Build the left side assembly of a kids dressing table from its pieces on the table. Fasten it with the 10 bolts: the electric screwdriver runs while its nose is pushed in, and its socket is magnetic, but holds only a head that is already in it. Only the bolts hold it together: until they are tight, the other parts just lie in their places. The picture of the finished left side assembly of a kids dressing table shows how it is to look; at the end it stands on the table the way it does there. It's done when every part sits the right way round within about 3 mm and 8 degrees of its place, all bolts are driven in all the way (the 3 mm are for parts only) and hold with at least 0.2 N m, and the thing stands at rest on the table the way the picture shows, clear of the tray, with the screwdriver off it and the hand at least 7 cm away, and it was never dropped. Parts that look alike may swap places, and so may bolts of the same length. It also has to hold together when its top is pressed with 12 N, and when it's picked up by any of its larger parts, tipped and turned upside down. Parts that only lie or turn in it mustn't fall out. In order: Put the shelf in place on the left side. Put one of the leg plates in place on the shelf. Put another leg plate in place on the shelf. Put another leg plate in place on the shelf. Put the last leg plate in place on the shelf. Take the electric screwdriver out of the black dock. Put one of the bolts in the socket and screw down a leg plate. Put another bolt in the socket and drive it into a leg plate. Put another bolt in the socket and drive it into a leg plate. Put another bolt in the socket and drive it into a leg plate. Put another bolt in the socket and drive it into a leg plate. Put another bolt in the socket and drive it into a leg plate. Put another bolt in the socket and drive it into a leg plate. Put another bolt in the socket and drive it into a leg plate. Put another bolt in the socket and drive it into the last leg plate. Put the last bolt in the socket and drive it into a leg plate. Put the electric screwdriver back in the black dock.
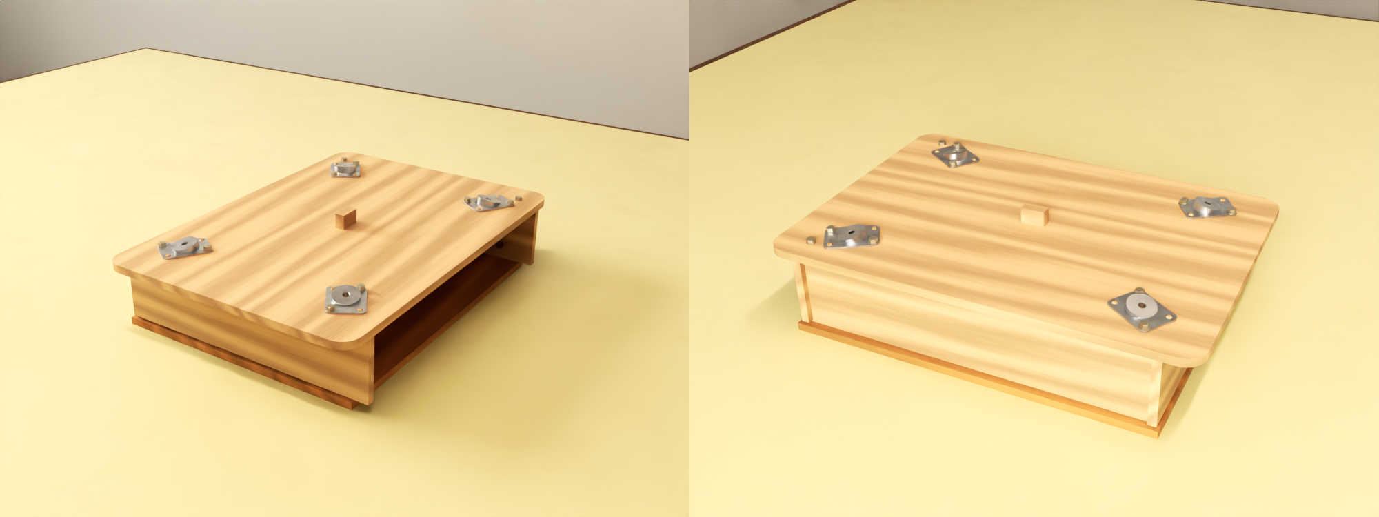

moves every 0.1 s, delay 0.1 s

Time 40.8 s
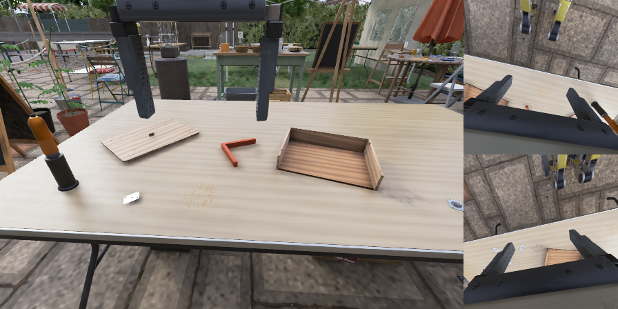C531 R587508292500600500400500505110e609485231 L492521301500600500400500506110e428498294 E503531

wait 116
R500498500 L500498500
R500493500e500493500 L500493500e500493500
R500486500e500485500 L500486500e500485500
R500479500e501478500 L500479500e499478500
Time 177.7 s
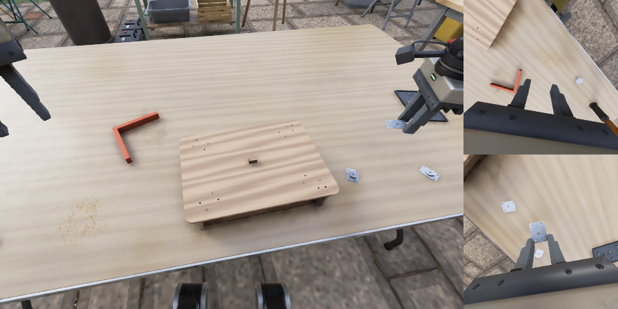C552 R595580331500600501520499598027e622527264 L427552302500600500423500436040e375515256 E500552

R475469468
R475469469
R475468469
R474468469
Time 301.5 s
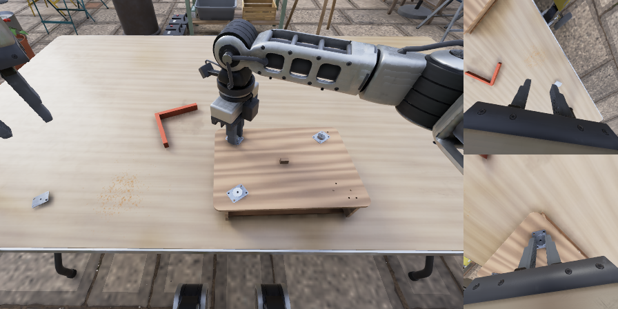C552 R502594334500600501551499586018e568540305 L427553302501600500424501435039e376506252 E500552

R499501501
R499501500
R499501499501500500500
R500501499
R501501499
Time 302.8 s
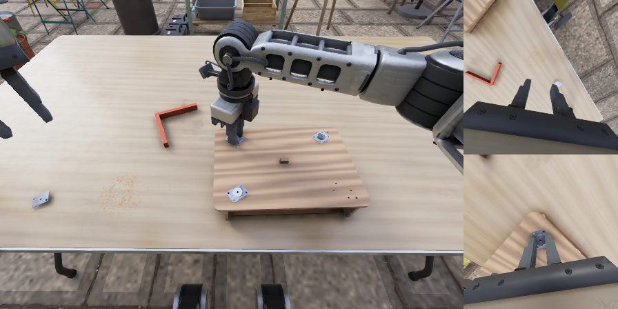C552 R502594334500600501552499586018e568540305 L427553302501600500424501435039e376506252 E500552

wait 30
R500501500500500500518
hold
hold
hold
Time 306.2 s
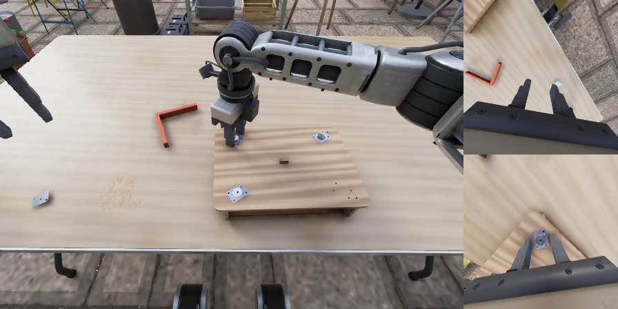C552 R502594334500600501552499586036e568540305 L427553302501600500424501435039e376506252 E500552

hold
R499493501
R500485501
R500481500
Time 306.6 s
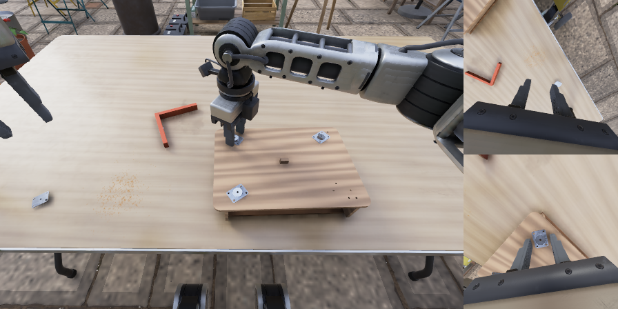C552 R501592334500600501551499586036e568539305 L427553302501600500424501435039e376506252 E500552

R500481500
R500483500
R500486500
R500492500
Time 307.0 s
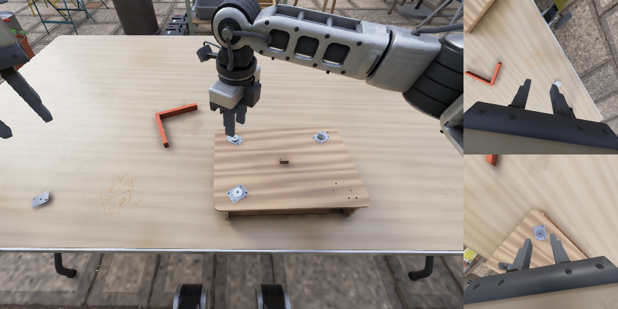C552 R502584334500600502551499586036e568535305 L427553302501600500424501435039e376506252 E500552

hold
hold
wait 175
R500497500 L500497500
R500487500 L499488500500499500500
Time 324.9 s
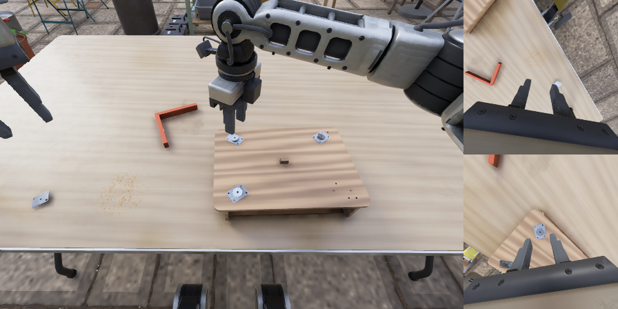C552 R502583334500600501551499586036e568534305 L427553302501600500424501435039e376506252 E500552

R503479498 L496487500500495500500
R513476494 L486506499500484500500
R524478490500500500504 L476526499500474500500
R533482485 L471536499500470500500
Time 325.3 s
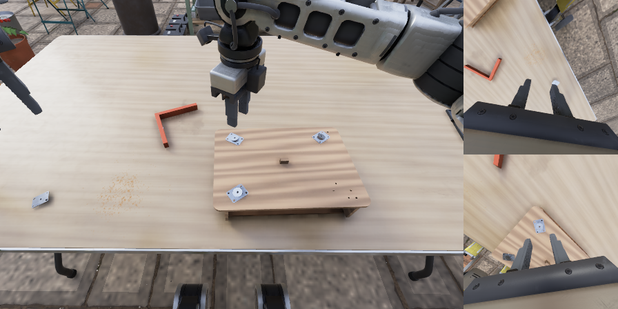C552 R504575333500600502552498586036e570531305 L424551302501600500432501427039e375507250 E500552

R539485482 L470539498500468500500e490537482
R541487482e541487484 L469539498500467501500
R541487482499500500500 L468539498500468501500e495529480
R542487481e539489478 L469539498500468500500
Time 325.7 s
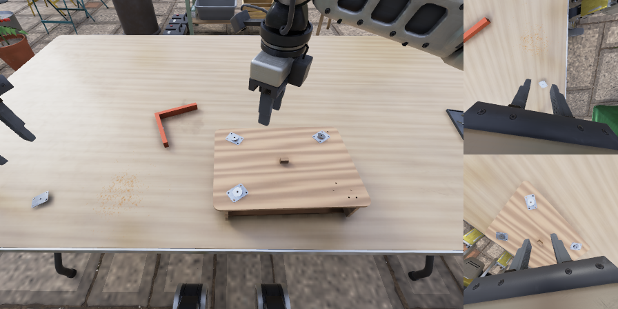C552 R520569326500600502552498586040e587528300 L411568301501600500474500404039e370522242 E500552

R542489481 L470539499500468500500e498523482
R541487481499500500500e535493473 L471535499501470501500
R542488481 L475533499500474501500
R542485481 L482523500500481501500
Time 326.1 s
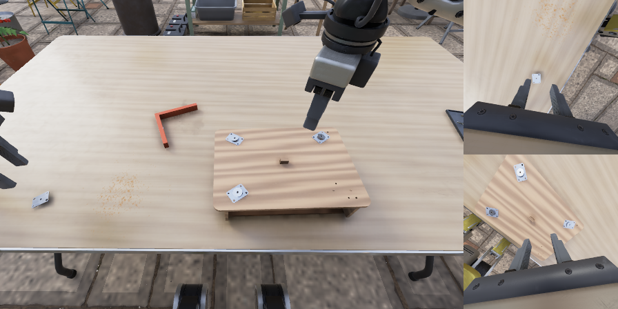C552 R541562317500600501551499586040e607523285 L396586300500600500526500404039e370532233 E500552

R542487481 L489515500500488500500e500499496
R542488481 L495507500
R540488482499500500500 L498502500
R536489484
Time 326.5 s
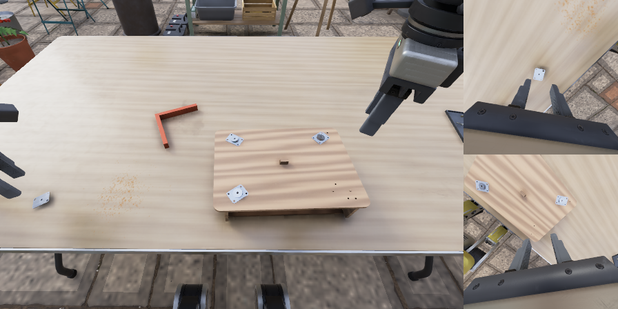C552 R557558309500600501551499586040e617524273 L392592300500600500541500409039e370533232 E500552

R530489487
R522492490
R514495493
hold
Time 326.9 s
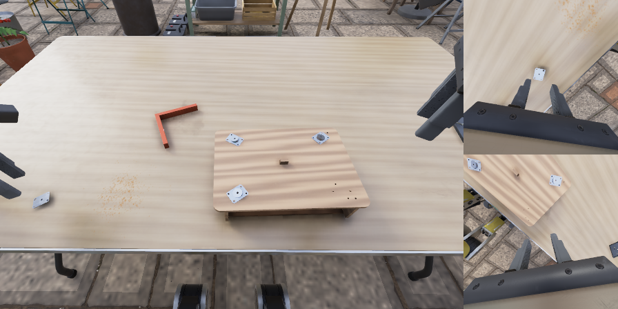C552 R571553303499600501551500586040e624524261 L392592300500600500540500409039e370533232 E500552

hold
hold
hold
hold
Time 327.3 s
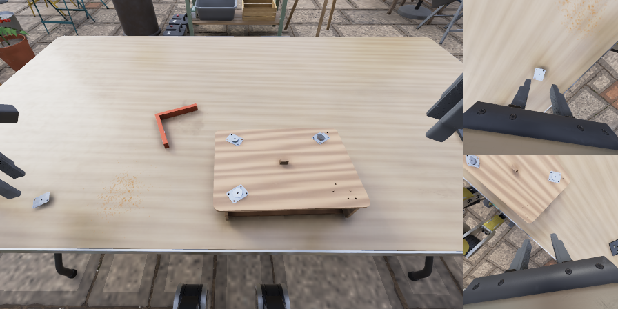C552 R572553302500600500551500586040e624524259 L392592300500600500540500408039e370533232 E500552

hold
hold
R501500500
hold
R500500500
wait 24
L501504501
